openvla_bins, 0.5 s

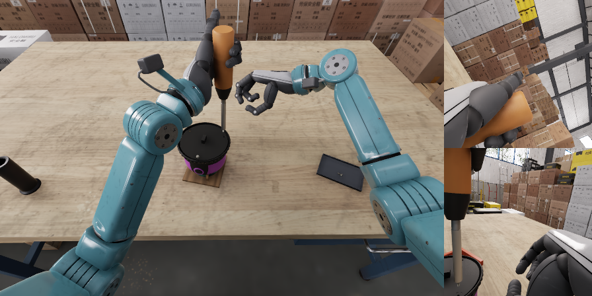R 52 -101 549, -59 67 44, -58 -74 34, 4, tips 18 33 106, 18 61 108, 7 43 74. L 53 -182 371, 92 -37 -14, 15 67 -73, 0, tips 65 -97 78, 20 -28 80, 5 -26 68. Base. Head 0 50. Camera 502, 0 -64 -77

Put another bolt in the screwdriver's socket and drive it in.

126 137 120 180 147 86 10 128 128 128 128 128 128 128 128 128 128 130 129 128 128 128 0 128 128 128 128 128 128 128 128 128 128 128 128 128 128
